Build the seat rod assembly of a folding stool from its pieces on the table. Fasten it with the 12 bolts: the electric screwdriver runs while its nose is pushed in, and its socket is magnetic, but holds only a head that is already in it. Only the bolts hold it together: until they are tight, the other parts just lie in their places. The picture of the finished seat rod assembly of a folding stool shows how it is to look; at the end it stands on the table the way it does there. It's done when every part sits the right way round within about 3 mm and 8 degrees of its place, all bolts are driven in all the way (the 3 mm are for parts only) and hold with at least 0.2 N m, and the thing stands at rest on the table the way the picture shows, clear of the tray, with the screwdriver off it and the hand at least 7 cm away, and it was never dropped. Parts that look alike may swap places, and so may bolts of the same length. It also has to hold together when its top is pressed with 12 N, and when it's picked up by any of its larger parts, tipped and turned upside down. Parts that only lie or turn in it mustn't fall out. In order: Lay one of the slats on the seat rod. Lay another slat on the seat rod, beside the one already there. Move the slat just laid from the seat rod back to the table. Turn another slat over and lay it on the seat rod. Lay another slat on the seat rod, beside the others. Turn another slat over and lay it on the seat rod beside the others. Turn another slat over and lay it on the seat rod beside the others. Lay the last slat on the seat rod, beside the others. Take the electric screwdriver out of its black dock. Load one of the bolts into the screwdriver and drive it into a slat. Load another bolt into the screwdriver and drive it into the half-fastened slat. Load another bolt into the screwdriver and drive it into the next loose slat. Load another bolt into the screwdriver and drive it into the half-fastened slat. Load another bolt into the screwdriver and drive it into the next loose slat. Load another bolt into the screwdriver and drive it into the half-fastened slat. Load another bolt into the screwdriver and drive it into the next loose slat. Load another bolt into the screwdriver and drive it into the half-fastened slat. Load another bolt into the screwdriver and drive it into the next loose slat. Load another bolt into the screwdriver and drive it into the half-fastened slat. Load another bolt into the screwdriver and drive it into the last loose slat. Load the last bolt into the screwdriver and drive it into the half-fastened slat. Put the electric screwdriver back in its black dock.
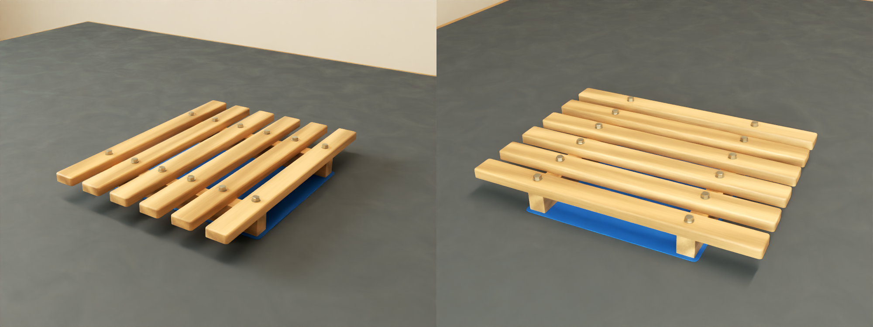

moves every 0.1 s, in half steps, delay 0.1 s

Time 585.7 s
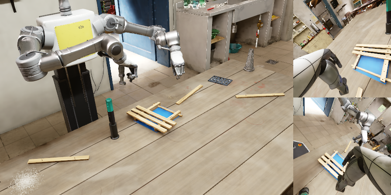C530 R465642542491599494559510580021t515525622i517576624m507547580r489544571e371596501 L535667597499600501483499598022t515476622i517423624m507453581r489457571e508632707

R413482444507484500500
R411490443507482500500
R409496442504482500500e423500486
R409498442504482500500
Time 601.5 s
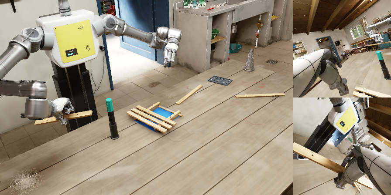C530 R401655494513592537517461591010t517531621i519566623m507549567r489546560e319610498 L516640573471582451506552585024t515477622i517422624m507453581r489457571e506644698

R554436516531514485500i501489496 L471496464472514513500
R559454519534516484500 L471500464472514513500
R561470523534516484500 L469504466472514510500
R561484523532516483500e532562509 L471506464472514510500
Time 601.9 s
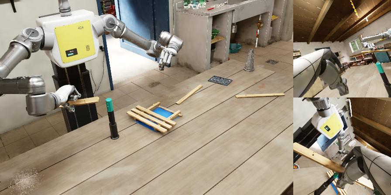C530 R412641497525582552520444580010t517531621i518567623m507549567r489546560e324611497 L510638566459569440508568573024t515477622i517422624m507453581r489457571e501656689

R559492523531516485500i502488495e534584517 L471506464472514510500
R559500523531516485500e536594525 L469510463472514510500
R560504522532518483500e542594531 L468512465472516510500
R561510523532518483500e545596541 L468518465472516513500
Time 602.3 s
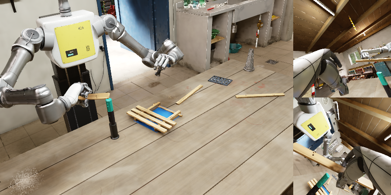C530 R426637502539565566521424562010t517532621i518567624m507549567r489546560e331626500 L504639557448552432509582556024t515477622i517422624m507453581r489457571e493668676

R560516525531516485500e548596547 L471520464474514512500
R559520526531516485500e551596554 L472524463472514510500
R559522523532516483500e555592562 L472528463472514510500
R561526523534518484500e559584567 L470532462474514512500
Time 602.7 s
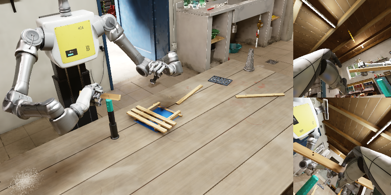C530 R441639507555540573516409537010t517532621i518567624m507549567r489546560e340646510 L496643547435530430506594534024t515477622i517422624m507453581r489457571e483677661

R561532523533518486500 L473538461474516512500
R562540526531516485500 L469540459472516510500
R562546526531516485500e568554572 L464540456475514510500
R559548526530516486500 L454532454480512509500
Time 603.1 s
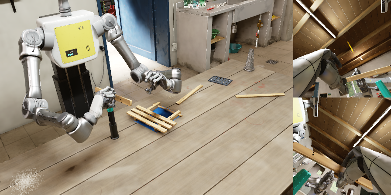C530 R455645511567515573508401512010t517532621i518567624m507549567r489546560e352661523 L489650538426509434500599512024t515477622i517422624m507453581r489457571e474679644

R555544528528516487500 L447520454485508505500
R541532524521512490500 L454508464492504502500
R526520515513508494500 L467500477
R513510509507504497500 L482498491
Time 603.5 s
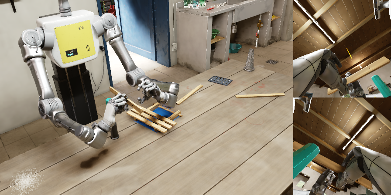C530 R467653516574493566499400491010t517532621i518567624m507549567r489546560e364670537 L479655528422497438496600500024t515477622i517422624m507453581r489457571e468678630

hold
L499498502
hold
hold
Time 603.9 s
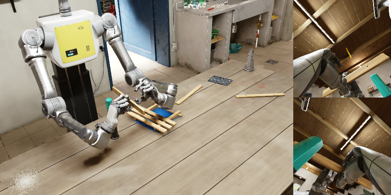C530 R469655517575490565497401488010t517532621i518567624m507549567r489546560e366670538 L477655527422497438496600500024t515477622i517422624m507453581r489457571e467678630

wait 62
L492500497501502498500
L483502489502506497500
L472502480506508494500
L464502475506510494500
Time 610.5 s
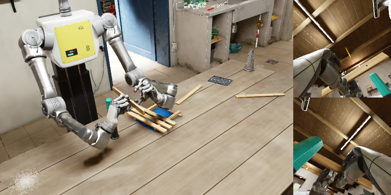C530 R469655517575491565497401489010t517532621i518567624m507549567r489546560e366670538 L475655526420498439497600501024t515477622i517422624m507453581r489457571e468677628

L466500476503508495500
L471500482502504497500
L479498489501502498500
L485498493
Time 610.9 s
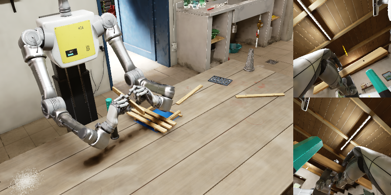C530 R469655516575490565497401488010t517532621i518567624m507549567r489546560e366670538 L469656520417503444500600505024t515477622i517422624m507453581r489457571e467675624

L491498496
hold
hold
L499498502t500499500i500502500
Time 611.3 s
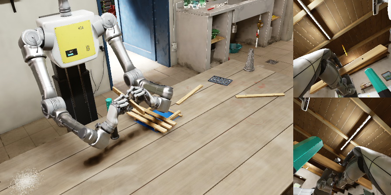C530 R469655517575490565497401488010t517532621i518567624m507549567r489546560e366670538 L466656519417503444501600505024t515477622i517422624m507453581r489457571e466675623

Lt501495500i500505500
hold
Lt501496500i501505500
Lt501496500i501505500
Lt501496500i501505500
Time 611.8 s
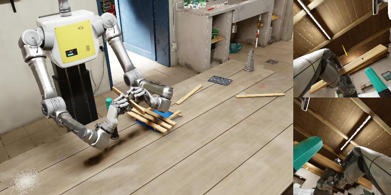C530 R469655517575490565497401489010t517532621i518567624m507549567r489546560e366670538 L466656519417503444501600505017t516473622i517426624m507453581r489457571e466675623

Lt500496500i500505500
Lt501496501i499500500
Lt501496500
Lt500499500i501504499
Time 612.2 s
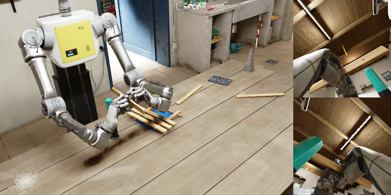C530 R469655517575491565497401489010t517532621i518567624m507549567r489546560e366670538 L466656519417503444501600505011t517468622i518430624m507453581r489457571e466675623

Lt500495498i502511496m500500497r500500498
Lt501491497i503515494r500500497
Lt501488496i503515493m500500496r500500497
Lt501487496i502515494m500500497r500500497
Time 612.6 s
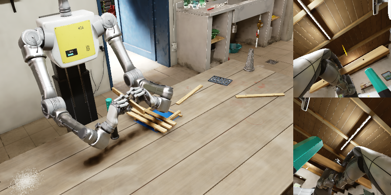C530 R469655517575491565497401489010t517531621i518567624m507549567r489546560e366670538 L466656519417503444501600505009t517467622i518431624m507453578r489456570e466675623

Rt502512496 Lt501487496i502514494m500500497r500500497
Lt501487496m500500497r500500497
Lt501487496m500500497r500499497
Lt501487496m500500497r500499497
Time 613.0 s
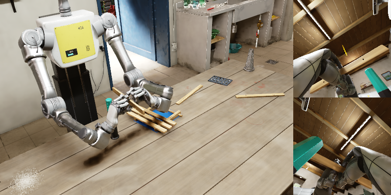C530 R469655517575490565497401489010t517531621i518567624m507549567r489546560e366670538 L466656519417503444501600505008t517467622i518432624m507453575r489456566e466675623

Lt501488496m500500497r500499497
Ri502489495 Lt501488496m500500497r500499497
Lt501488496m500500497
Lt501488496m500499497r500499498
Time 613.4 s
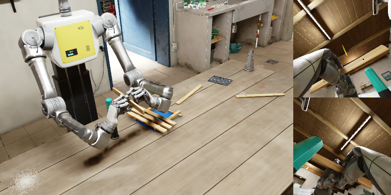C530 R469655517575490565497401489010t517531621i518566624m507549567r489546560e366670538 L466656519417503444501600505008t517467622i519432624m507453571r489455562e466675623

Lt501488496r500499499
Lt501488496m500499499
Lt501488496r500499500
Lt501488496
Lt501488496
Lt501488496
Lt501488496
Lt501488496
Lt501488496
Rt501510498i501492497 Lt501488496
Rt500503499i500497499 Lt501488496
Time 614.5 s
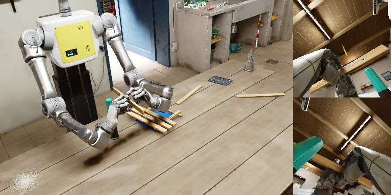C530 R469655517575490565497401489010t517531621i518566623m507549567r489546560e366670538 L466656519417503444501600505009t517467621i519432624m507452568r489453560e466675623

Rt500499500i500501500 Lt501488496
Lt501488496
Ri500501500 Lt501488496
Rt500500499i500501500 Lt501488496
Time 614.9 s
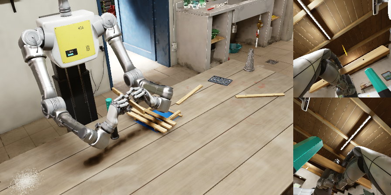C530 R469655517575490565497401489013t516529622i518568624m507549567r489546560e366670538 L466656519417503444501600505009t517467621i519432624m507452568r489453560e466675623

Rt500498500i500503500 Lt501488496
Rt499493500i499509500m500499504r500499503 Lt501488496
Rt498489501i498511500m500498507r500498506 Lt501487496
Rt499492501i499508500m500498508r500498508 Lt501487496
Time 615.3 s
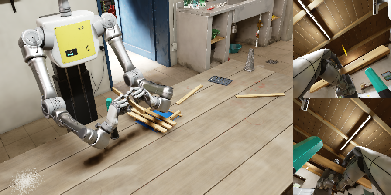C530 R469655517575490565497401488017t516527621i518571624m507548568r489546561e366670538 L466656519417503444501600505009t517467621i519432624m507452568r489453560e466675623

Rt499497501m500499508r500498507 Lt501487496
Rt500502500r500499505 Lt501487496
Rm500501504 Lt501487496
Lt501487496
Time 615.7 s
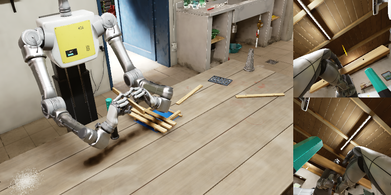C530 R469655517575490565497401488027t515520622i517579624m507546578r489543570e366670538 L466656519417503444501600505009t517467621i519432624m507452568r489453560e466675623

R497498501r500500501 Lt501487496
R496498500 Lt501487496
R491496499 Lt501487496
R484496495 Lt501487496
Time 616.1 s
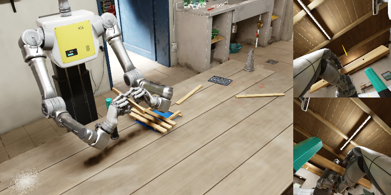C530 R469655516575491565497401488026t515521622i517579624m507547580r489543571e365670538 L466656519417503444501600505009t517467621i519432624m507452568r489453560e466675623

R480498490 Lt501487496
R473500483 Lt502487496
R468500479 L501498503t502487496
R466500478 L506498509t502487496
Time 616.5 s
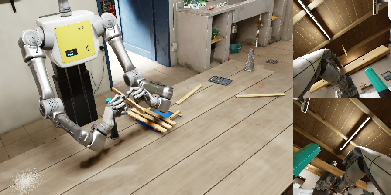C530 R464655513576491565498401489026t515521622i517579624m507547580r489543571e363670537 L466656519417503444501600505009t517467621i519432624m507452568r489453560e466675623

R466500476500502500500 L515498517501500498500t502487496
R451500469498504506500e467506496 L526504526504498493500t502487496e528498520
R433500464497506515500 L529512533509498489500t502487496
R428500468497510524500 L527518536513498484500t502487496
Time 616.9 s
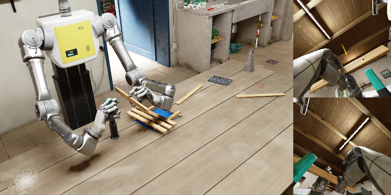C530 R455656506577494563501401489026t515521622i517579624m507547580r489543571e357671536 L471658523418507444504600507009t517467621i519432624m507452568r489453560e469676626

R431500477496514528500 L522522536516496479500t502487496
R439500484497516531500 L523522534519496479500t502487496
R445500486496516533500 L524522537519496479500t502487496
R448500485497516531500 L524524537517496480500t502487496
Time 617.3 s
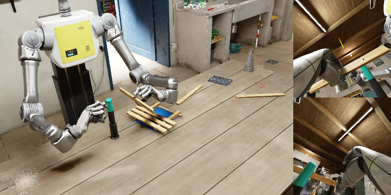C530 R441657501582514555522403491026t515521622i517579624m507547580r489543571e336674536 L476664530422526444518596520009t517467621i519432624m507452568r489453560e474677636

R446500484497516531500 L524526537516498479500t502487496
R445500486497516531500 L525524535517498478500t502487496
R445500486495516530500 L525524535519496479500t502487496
R447500487494516532500 L524524537519496479500t502487496
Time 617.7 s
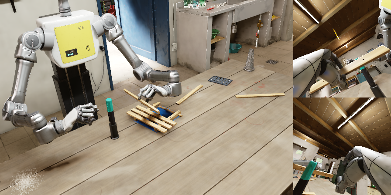C530 R431658497583533546541410490026t515521622i517579624m507547580r489543571e315671534 L481669536428543446531590531009t517467621i519432624m507452568r489453560e480676645

R449502486496516533500e414442475 L524524537517496478500t502487496
R448502485497516531500 L523524534516496479500i502513495
R446502484497516531500 L523526534517496480500
R448500485494514532500 L523524534519496479500t502487496e529480536
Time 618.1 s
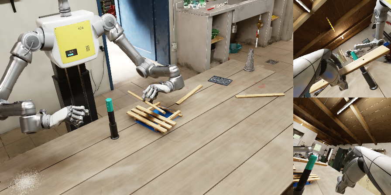C530 R418660492576556533563424485026t515521622i517579624m507547580r489543571e296659530 L488677545439563452544578545009t517467621i519432624m507452568r489453560e485675654

R449500486494514532500 L525524535519498479500t502487496i502514494
R450500485496516533500e441396474 L525524535517498478500t502487496
R450500485497516531500 L521526535517496478500t502487496
R449500484495516530500 L521526535517496480500t502487496
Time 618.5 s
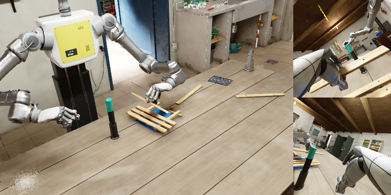C530 R407662488563574523578440480026t515521622i517579624m507547580r489543571e281639525 L494683552451578460554563556009t517467621i519432624m507452568r489453560e491671662

R448500485496516533500 L522524533517496480500t502487496
R449502486496514533500 L524522532517496478500t502487496
R450504485496514533500 L524524532517496478500t502487496
R449506484496516533500 L522526533519496479500t502487496
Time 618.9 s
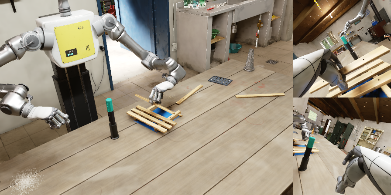C530 R396663484548586515586457473026t515521622i517579624m507547580r489543571e273618523 L499689559464588468560548564009t517467621i519432624m507452568r489453560e494668669

R449506484496516533500 L521528535519496479500t502487496
R450504482496516533500 L520530532517498480500t502487496
R451504483496516533500 L519534529515498481500t502487496
R454504482495514530500 L513538520511498486500t502487496
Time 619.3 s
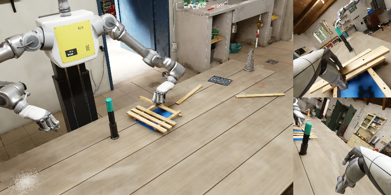C530 R383665479524597507590480462026t515521622i517579624m507547580r489543571e270610523 L505697567480596481565527571009t517467621i519432624m507452568r489453560e497665674

R460502484496512528500 L506538513507498493500t502487496
R469500489498510522500 L503532507
R480500494497506515500 L501522503
L499510502
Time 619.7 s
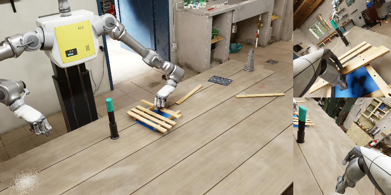C530 R375666476508600504589495455026t515521622i517579624m507547580r489543571e270606523 L507704569485598485565521573009t517467621i519432624m507452568r489453560e496665676

R496498502
hold
L499498502
hold
hold
